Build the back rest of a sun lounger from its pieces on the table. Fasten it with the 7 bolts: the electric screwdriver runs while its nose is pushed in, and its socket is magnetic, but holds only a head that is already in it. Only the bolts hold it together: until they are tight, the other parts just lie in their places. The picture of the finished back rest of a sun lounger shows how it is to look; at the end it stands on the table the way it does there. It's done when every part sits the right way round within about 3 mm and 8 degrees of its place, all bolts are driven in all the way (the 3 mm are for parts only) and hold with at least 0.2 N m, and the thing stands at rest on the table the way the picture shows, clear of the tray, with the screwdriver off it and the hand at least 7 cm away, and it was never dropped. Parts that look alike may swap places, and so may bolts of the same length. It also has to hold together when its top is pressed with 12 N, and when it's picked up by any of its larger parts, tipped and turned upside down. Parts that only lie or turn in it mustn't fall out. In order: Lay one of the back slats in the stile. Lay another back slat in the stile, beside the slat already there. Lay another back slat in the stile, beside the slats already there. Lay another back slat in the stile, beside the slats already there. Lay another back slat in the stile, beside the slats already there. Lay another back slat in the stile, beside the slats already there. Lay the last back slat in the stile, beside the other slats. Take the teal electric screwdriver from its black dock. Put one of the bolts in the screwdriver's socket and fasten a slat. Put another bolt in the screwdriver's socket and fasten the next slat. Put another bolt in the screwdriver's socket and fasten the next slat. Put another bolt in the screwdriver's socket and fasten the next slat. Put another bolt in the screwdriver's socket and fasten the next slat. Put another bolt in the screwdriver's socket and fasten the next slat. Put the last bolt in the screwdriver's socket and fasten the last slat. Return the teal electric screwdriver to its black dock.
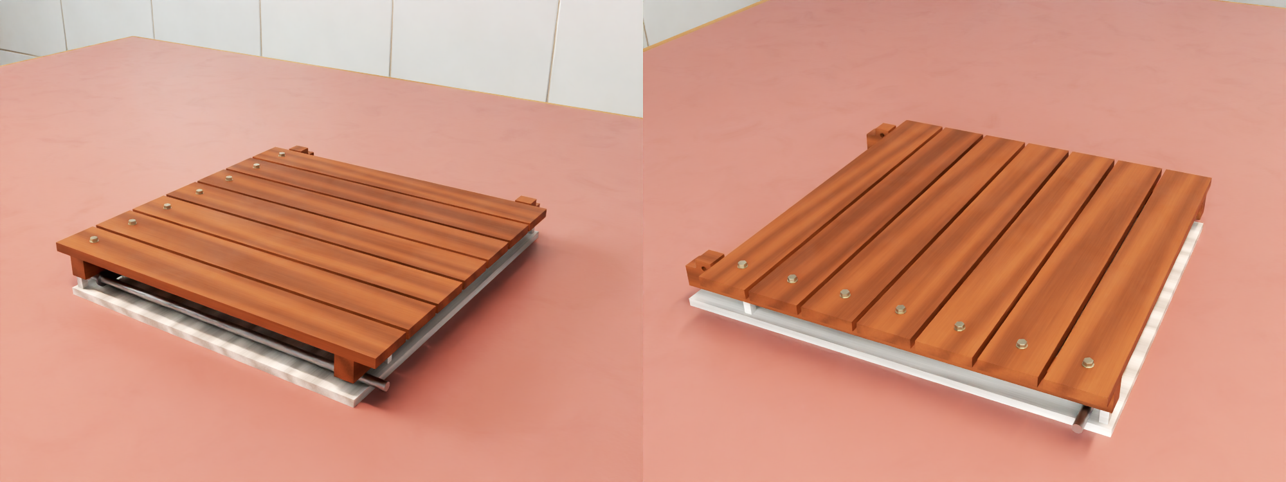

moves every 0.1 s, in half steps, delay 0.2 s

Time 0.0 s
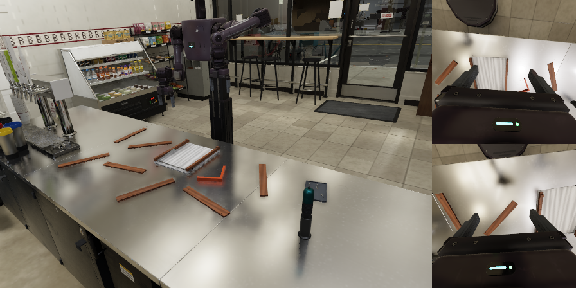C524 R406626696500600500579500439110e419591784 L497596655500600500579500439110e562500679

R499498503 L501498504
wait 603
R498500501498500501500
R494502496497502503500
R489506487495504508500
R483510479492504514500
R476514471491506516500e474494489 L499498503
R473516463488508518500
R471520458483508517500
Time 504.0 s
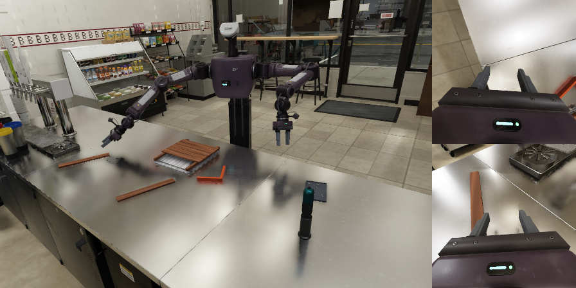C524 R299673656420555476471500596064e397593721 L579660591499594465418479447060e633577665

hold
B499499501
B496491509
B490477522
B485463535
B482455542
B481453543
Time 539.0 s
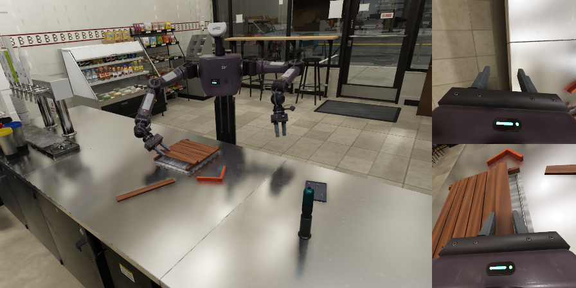C524 R415673609576553462445520419037e387594705 L583660621505594465429479433060e621577704

hold
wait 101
R501498502500500500514
R501498502500500500507
R501498504
R501498504
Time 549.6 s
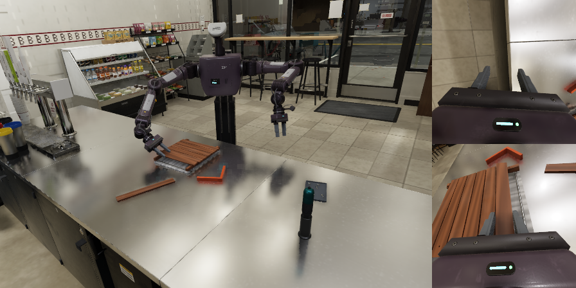C524 R414674609575553462445519419037e388595705 L583660621505594465429479433060e621577704

hold
hold
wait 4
R499498503500500500504
R498494505
R498488505500500500506
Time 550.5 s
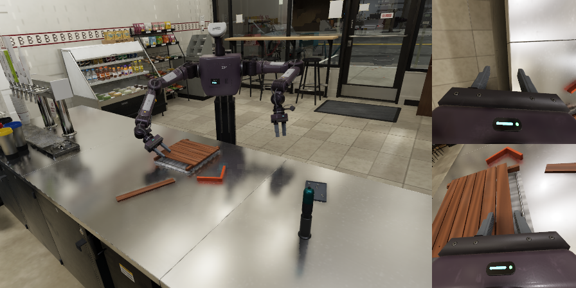C524 R414674609575553462445519419044e387595705 L583660621505594465429479433060e621577704

R497478503
R498468505500500500507
R499460503
R503460501500500500503
R504468500
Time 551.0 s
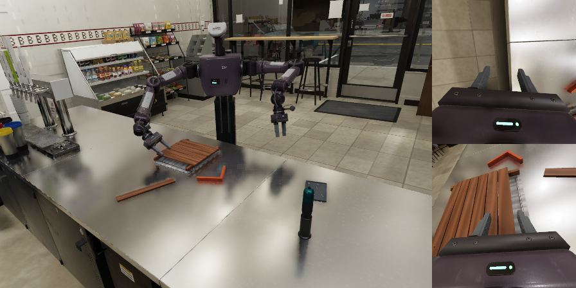C524 R414668610575553462445519419057e385590707 L583660621505594465429479433060e621577704

R504478500
hold
hold
hold
hold
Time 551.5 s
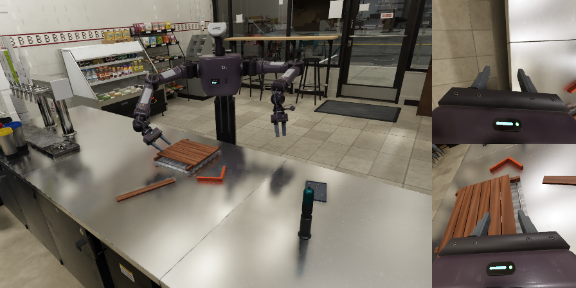C524 R414663609575553462445519419060e383587708 L583660621505594465429479433060e621577704

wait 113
L500498500
L505500492497504499500
L512504480495508498504
L522510463492514495500
L528512446488520492500
L535514431486526491500
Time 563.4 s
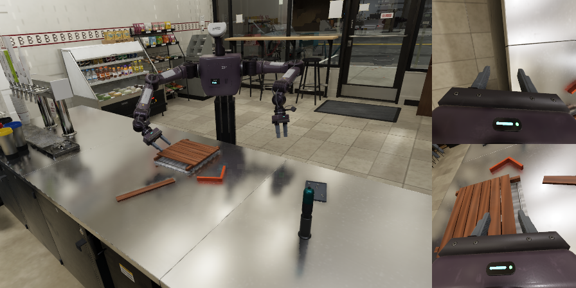C524 R414663609575553462445519419060e384587708 L586661616505592462424478438060e621577704

L540516420482530488500
L544516414482530486500
L543518412481530484500
L543518412481530484500
L544518414480528482500e465514454
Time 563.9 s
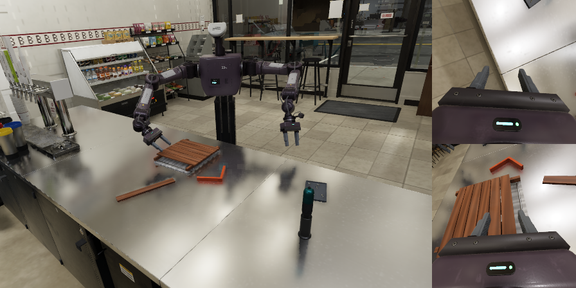C524 R414663609575553462445519419060e383587708 L596667593503585447408481464064e617580697

L544518414480528482500
L540516416480528482500
L536514428482524481500
L531510441485518484500
L522506457489512489500
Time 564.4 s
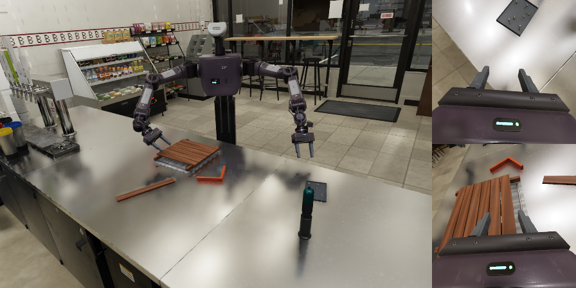C524 R415663609575553462445519419060e384587708 L608672570501575433401494492064e606586685

L513502473491508493500
L505500490
hold
hold
hold
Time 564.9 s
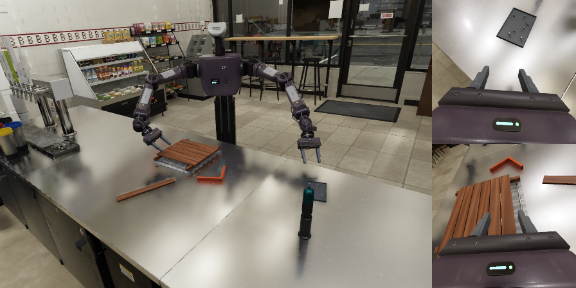C524 R414663609575553462445519419060e383586708 L611674563501570429400500499064e599591681

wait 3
B500500498
B500502492
B500505483
B500508474
B500510466
B500512457
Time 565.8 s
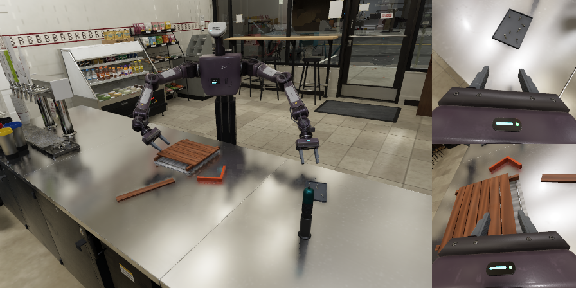C524 R410663612574553459442519421060e383587714 L605674559498570429400500502064e597591676

B501514449
B501516443
B501517437
B501519431
B501520427
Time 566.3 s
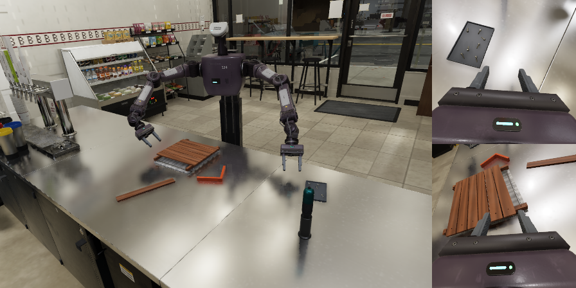C524 R391663631565553446428519433060e383587737 L572674541485570431402500521064e585591656

B501521424
B501521422
B501522421
B501522421
B502522422
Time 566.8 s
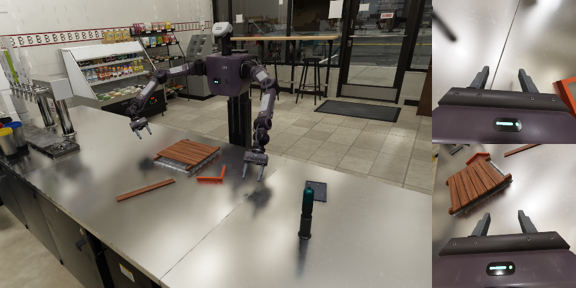C524 R368663665546553429412519457060e392587770 L516674527465570438412500548064e562591634

B502521424
B501520428
B501518433
B501517438
B500516444
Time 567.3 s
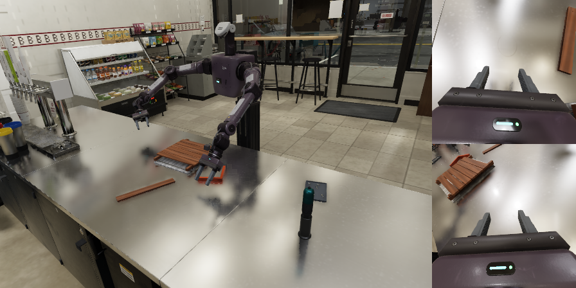C524 R357663705524553419403519484060e409587798 L458674530449570451430500571064e533591619

B500514450
B500511458
B500509467
B500507476
B500504484
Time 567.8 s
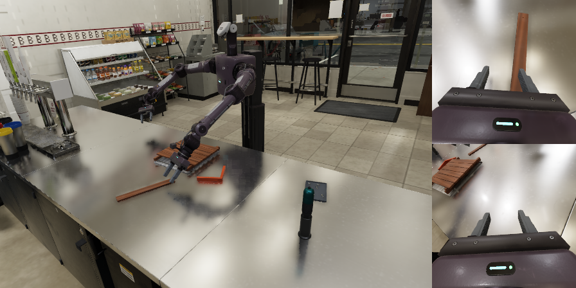C524 R356663733508553416402519503060e424587812 L422674541440570461445500584064e514591614

hold
hold
hold
hold
hold
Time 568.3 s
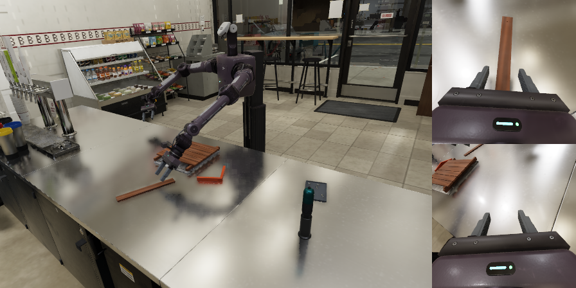C524 R356663738505553415402519507060e426587814 L415674544439570464448500586064e511591614

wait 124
L503500503500500500503
L501506504
L501512504500500500494
L501518502
L501522502500500500488
L501526504
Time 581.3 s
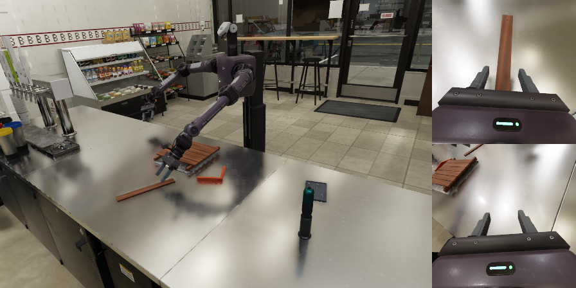C524 R356663738505553415402519507060e426587814 L415676544439571464448500586067e509594615

L501524504
L501518504
L501510504
L503506503
hold
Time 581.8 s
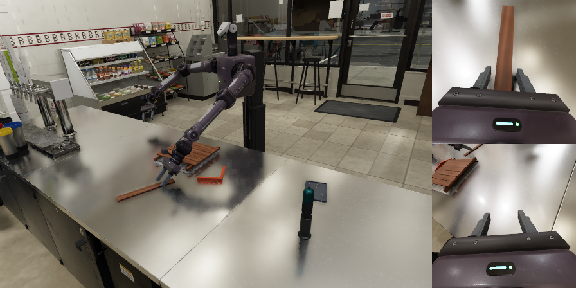C524 R356663738505553416402519507060e426586814 L414683544439571464448500586055e505599619

hold
L505498502499500498460
L505498502499502498460
L506498504498500501460
L504496505
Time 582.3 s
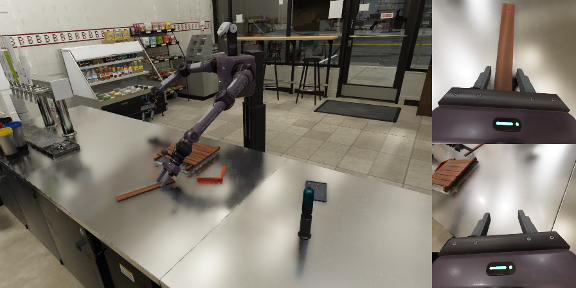C524 R356663738505553415402519507060e426586814 L414684544439571464449500586055e504600620

hold
L505498502500500500460
L503498503500502500490
L503498503500500500490
L504498505500500500490
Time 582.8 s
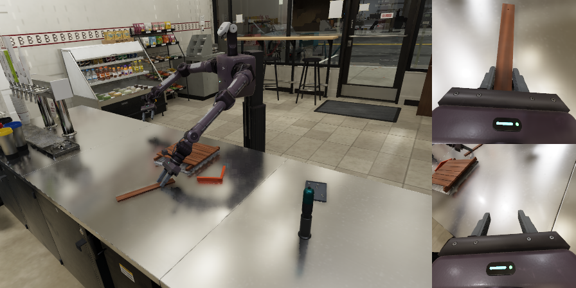C524 R356663738505553415402519507060e426587814 L414684544439570463449500586037e504600619

hold
hold
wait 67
L503494503
L503486503
L504474505
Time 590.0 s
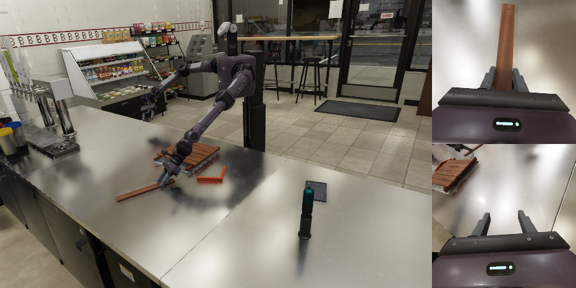C524 R356663738505553415402519507060e426587814 L414684544439570463449500586037e505600619

L504462505
L509454507501506497500
L514454518504516494500
L521458533507528491500
L531464548511540485500
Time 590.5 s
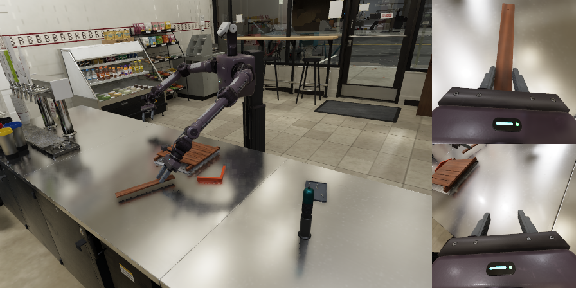C524 R356663738505553415402519507060e426586814 L415676546439572466452501588037e511591614

L538466560514550486500
L542466570515558490500
L545464573517562494500
L545462573517562500500
L545472571517560504500
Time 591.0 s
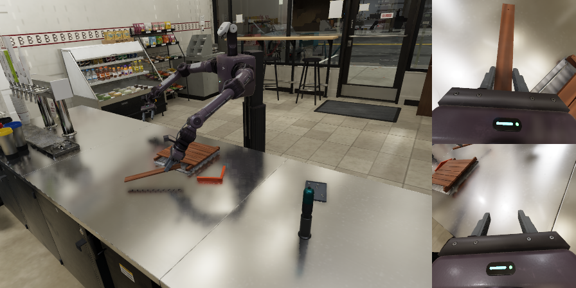C524 R356663738505553415402519507060e426587814 L424667561441581502495493600037e519580610

L541488568516558509500
L535506557516548513500
L529522547513538512500
L521526533510526509500
L513524523507516506500
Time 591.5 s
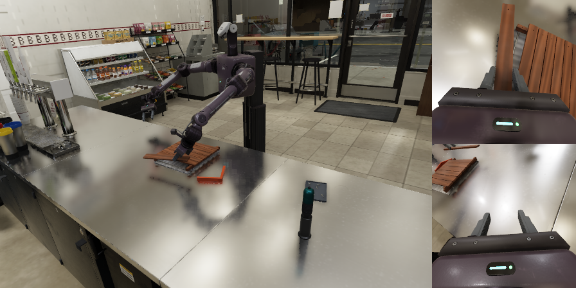C524 R356663738505553415402519507060e426587814 L435664577447573543545481587037e520581609

L508514514504508505500
L505504507
L503498503
hold
hold
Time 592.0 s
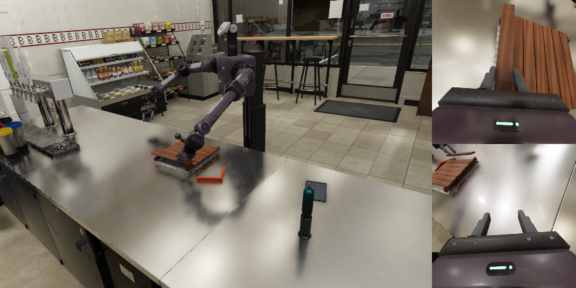C524 R356663738505553416402519507060e426587814 L437669581450569552555479581037e518585610

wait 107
L503500503
L503504503498500501500
L501506504
L501510504499500503500
L501512504
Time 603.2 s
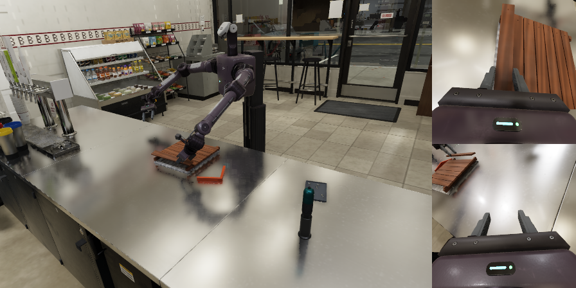C524 R356663738505553416402519507060e426587814 L437670581450569551555480581037e518586610

L503512501
L503510501498500501500
L501506504
L501504504
hold
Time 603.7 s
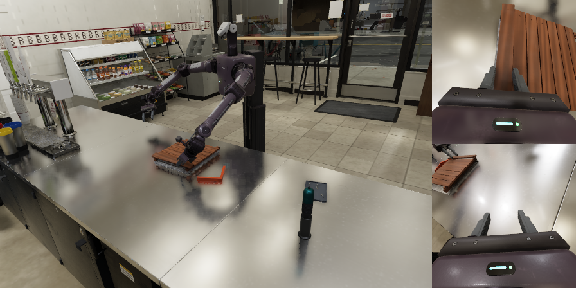C524 R356663738505553416402519507060e426587814 L437674581449569551555481581037e518588611

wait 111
L501498504500500500514
L501498504500500500507
hold
hold
hold
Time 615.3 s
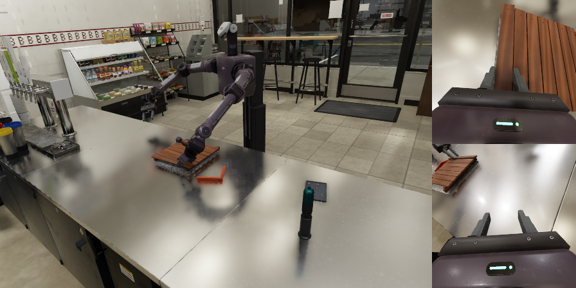C524 R356663738505553416402519507060e426587814 L437675581449569551555481581037e517589611

hold
hold
L503496501
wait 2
L503496503500500500504
L503494503
L504490500500500500506
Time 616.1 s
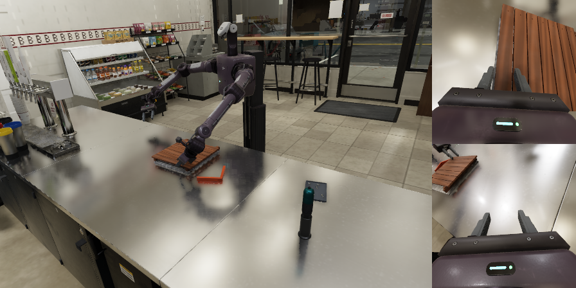C524 R356663738505553416402519507060e426587814 L437674581449569551555481581044e517589611

L504478499
L504468500500500500507
L503460503
L501460504498500501503
L500466506
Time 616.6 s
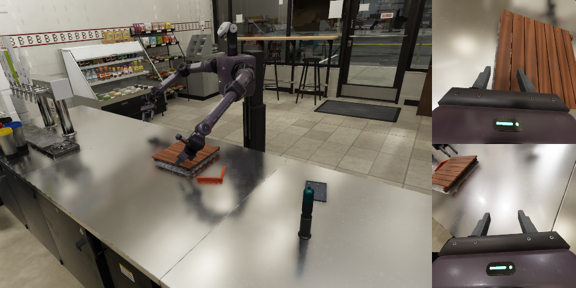C524 R356663738505553415402519507060e426587814 L438668581449569551555481581057e520584610

L500476506
L501486502
hold
hold
L501498504
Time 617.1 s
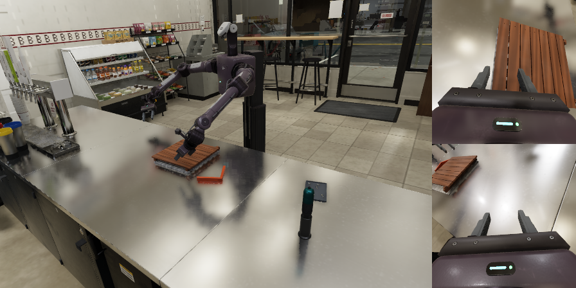C524 R356663738505553415402519507060e426587814 L437663581449570550555482581060e521580609

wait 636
R503496501500500500504
R504488505
R508476510
R513458516
R517442521500500500503
